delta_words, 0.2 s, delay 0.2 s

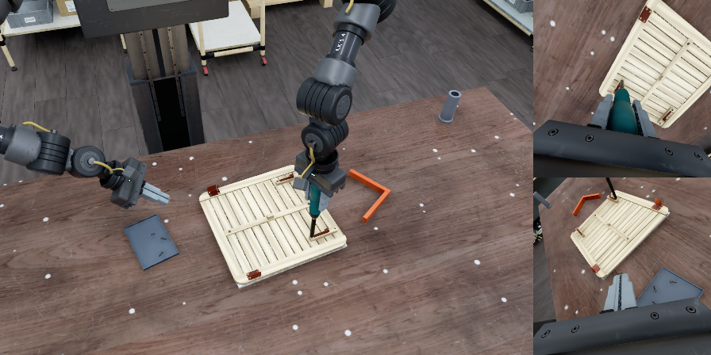R -251 889 731, 72 69 6, -12 21 -97, 2. L 123 830 682, 0 100 -1, -67 1 75, 34. Base. Camera 1007, 1 74 67, 100 -1 0

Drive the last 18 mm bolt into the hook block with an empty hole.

R right 61 up 24 away 11 tipnear 10 ccw 5 tipright 27 open 1 L right 1 down 4 tipaway 0 close 34
